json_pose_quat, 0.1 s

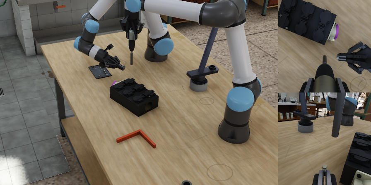R 383 -226 859, -64 70 -32, 72 69 9, 3. L 343 -164 1075, 1 2 -100, 65 -76 -1, 34. Camera 1084 1538 1946, -35 -76 -55, -91 41 2
{"right": {"position": [0.383, -0.226, 0.859], "rotation": [0.520, -0.292, -0.759, -0.262], "gripper": 0.003}, "left": {"position": [0.343, -0.164, 1.075], "rotation": [0.006, -0.938, -0.345, -0.006], "gripper": 0.034}}

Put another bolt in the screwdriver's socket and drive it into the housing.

{"right": {"position": [0.368, -0.206, 0.867], "rotation": [0.556, -0.323, -0.716, -0.271], "gripper": 0.000}, "left": {"position": [0.343, -0.164, 1.076], "gripper": 0.024}}
